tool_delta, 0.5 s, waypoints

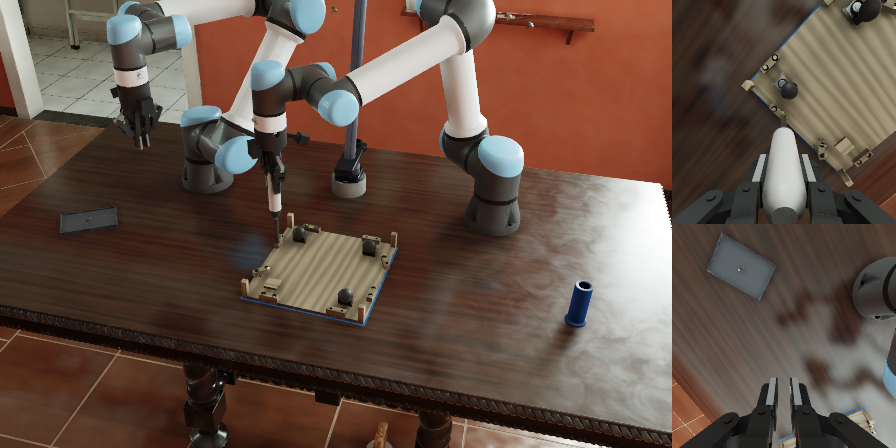R -477 799 1555, 0 100 0, 70 0 71, 11. L -148 872 1468, 0 100 -1, 45 -1 -89, 29. Camera 1075, 0 56 83, 100 -1 0

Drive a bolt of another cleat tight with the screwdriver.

L501500507500500500490
